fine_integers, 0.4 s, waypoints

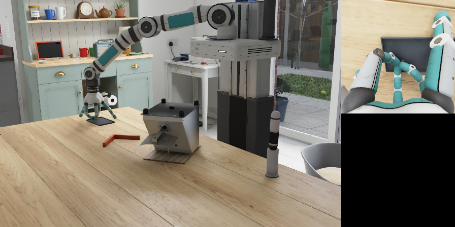R 499 -527 11, 0 0 -100, 75 66 -1, 1, tips 0 -8 133, 102 -33 138, 6 8 132, -6 6 133, -102 -33 138. Base. Camera 1339 1481 571, -54 -81 -24, -83 56 -2
49884,-52728,1083,-12989,-28591,79,94,0,-776,13250,10174,-3285,13827,550,758,13241,-568,603,13266,-10225,-3324,13823,0,0,0

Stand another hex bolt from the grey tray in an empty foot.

49818,-52581,2392,-13026,-28555,19,0,0,-483,13047,9558,-3114,14152,468,471,13132,-378,496,13089,-9822,-3159,14039,-17,-1,0
